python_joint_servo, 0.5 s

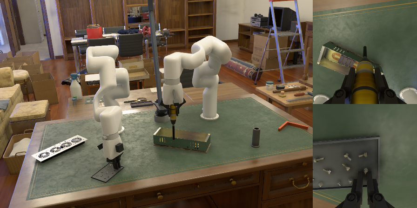R joints -3 16 -2 135 11 25 124, 515 -369 29, 8 6 -99, -65 76 0, 7. L joints 4 31 52 79 -24 81 49, 501 -58 270, -1 0 -100, -12 -99 0, 33. Camera 1867 -446 856, -91 20 -36, 24 97 -5
right.servo_j([-0.058, 0.286, -0.038, 2.356, 0.193, 0.438, 2.169])
right.gripper.move(0.007)
left.servo_j([0.077, 0.549, 0.904, 1.380, -0.422, 1.420, 0.855])
left.gripper.move(0.033)

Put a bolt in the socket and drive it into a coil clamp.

right.servo_j([-0.059, 0.289, -0.036, 2.357, 0.197, 0.433, 2.166])
right.gripper.move(0.009)
left.servo_j([0.072, 0.549, 0.901, 1.399, -0.422, 1.396, 0.857])
left.gripper.move(0.000)
